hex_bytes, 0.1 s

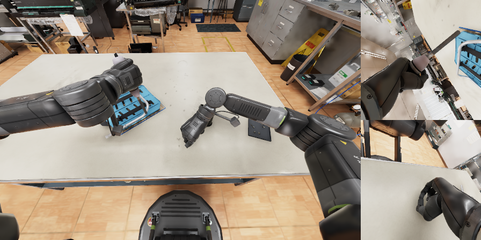R 49 487 231, -6 100 2, -71 -3 -70, 0, tips 18 40 106, 19 52 108, 7 44 66, -10 41 59, -21 41 53. L -194 243 366, -55 28 79, -83 -8 -55, 0, tips 36 -62 104, 20 -35 71, 5 -34 71, -9 -29 68, -21 -28 66. Base. Camera 1251, 0 81 59, 100 0 0

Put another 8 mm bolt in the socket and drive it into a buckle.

800800800800800800FFF800800800800800800800800800800800800800800800800800800800800800FFF800800800800800800800800800800800800800800800800800800
